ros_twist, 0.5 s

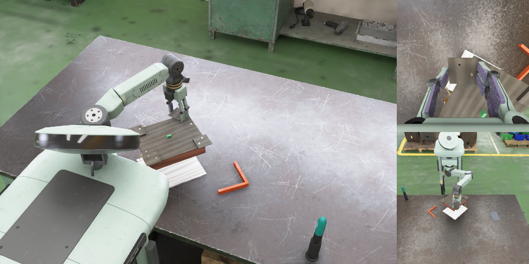R 811 90 204, 5 -2 -100, -24 -97 1, 58. Base. Camera -470 -560 1448, 67 29 -69, 39 -92 -1

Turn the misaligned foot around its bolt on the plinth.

twist: {linear: {x: 0.000, y: 0.000, z: 0.000}, angular: {x: 0.00, y: 0.00, z: 0.00}}
gripper: {position: 0.045}
cmd_vel: {linear: {x: 0.000, y: 0.000}, angular: {z: 0.000}}
